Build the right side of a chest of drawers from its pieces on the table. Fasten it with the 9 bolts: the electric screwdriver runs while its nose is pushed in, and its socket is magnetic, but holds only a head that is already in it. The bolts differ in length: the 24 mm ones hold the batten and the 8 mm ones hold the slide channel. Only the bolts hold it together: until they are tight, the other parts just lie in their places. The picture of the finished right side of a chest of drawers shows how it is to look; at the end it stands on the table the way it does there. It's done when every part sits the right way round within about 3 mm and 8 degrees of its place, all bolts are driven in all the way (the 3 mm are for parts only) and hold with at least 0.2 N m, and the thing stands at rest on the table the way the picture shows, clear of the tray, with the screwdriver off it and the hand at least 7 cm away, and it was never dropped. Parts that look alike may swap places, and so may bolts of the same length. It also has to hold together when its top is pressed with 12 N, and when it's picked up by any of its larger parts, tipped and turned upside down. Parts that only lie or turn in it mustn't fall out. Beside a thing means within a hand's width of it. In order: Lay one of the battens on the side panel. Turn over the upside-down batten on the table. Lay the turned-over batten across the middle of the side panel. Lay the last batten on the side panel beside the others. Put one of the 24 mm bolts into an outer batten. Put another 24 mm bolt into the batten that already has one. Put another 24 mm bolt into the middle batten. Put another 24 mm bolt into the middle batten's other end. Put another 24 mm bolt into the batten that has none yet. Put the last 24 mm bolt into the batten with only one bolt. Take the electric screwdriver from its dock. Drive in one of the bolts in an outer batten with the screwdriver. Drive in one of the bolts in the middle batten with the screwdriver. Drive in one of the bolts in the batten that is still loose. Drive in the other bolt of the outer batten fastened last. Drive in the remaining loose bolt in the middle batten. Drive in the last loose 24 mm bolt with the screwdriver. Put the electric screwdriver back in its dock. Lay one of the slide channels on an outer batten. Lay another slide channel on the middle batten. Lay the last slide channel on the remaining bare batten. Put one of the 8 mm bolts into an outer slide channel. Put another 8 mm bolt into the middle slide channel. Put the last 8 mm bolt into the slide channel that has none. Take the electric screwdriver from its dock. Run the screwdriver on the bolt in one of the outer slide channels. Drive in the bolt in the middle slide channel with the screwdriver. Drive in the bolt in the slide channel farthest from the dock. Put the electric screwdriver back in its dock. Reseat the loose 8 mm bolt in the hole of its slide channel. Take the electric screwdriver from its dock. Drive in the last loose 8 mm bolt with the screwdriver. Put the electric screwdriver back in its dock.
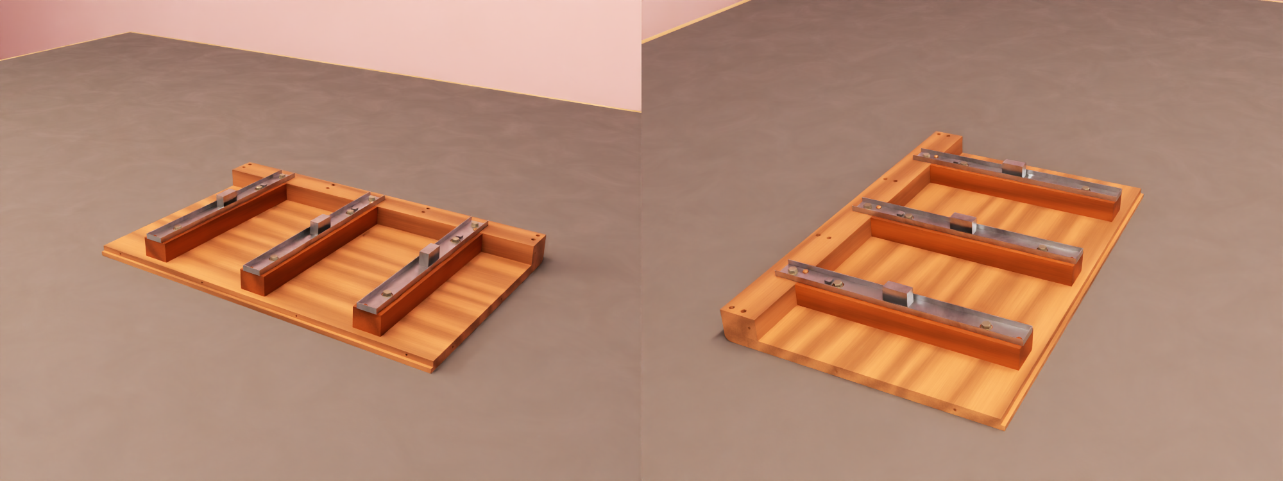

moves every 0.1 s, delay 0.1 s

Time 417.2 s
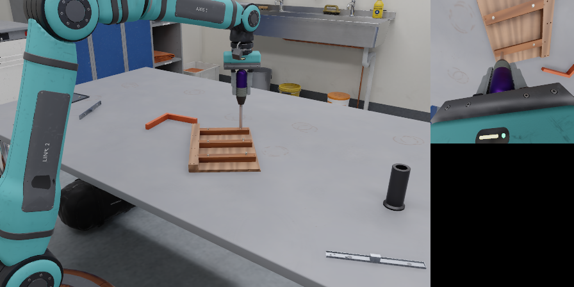C523 R521589562500600499400500500035

R500504499
hold
hold
R500504500
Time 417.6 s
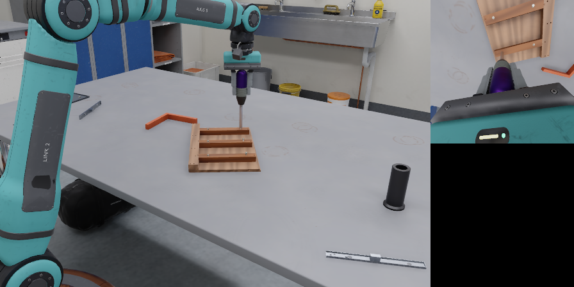C523 R521589562500600499400500500035

hold
R500505499
R500504499
hold
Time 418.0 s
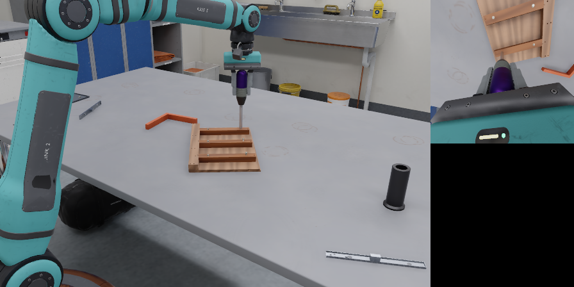C523 R521589563500600499400500500035

hold
hold
R499504499
hold
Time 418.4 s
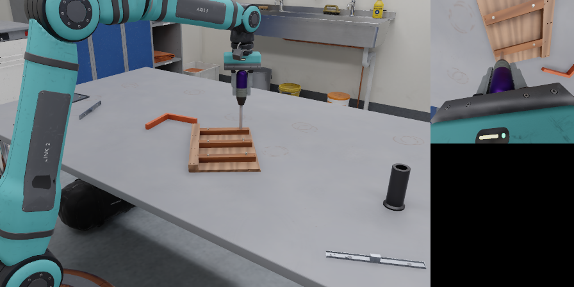C523 R521590563500600499400500500035

R500504499
hold
R500504500
hold
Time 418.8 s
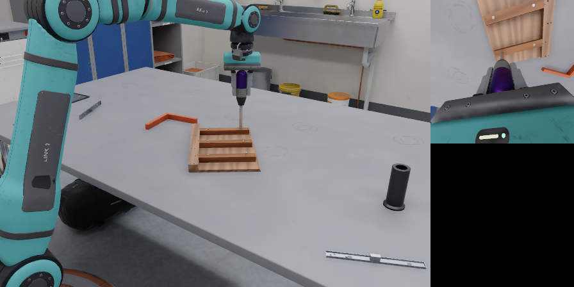C523 R521590562500600499400500500035

hold
R500504499
hold
R500504499
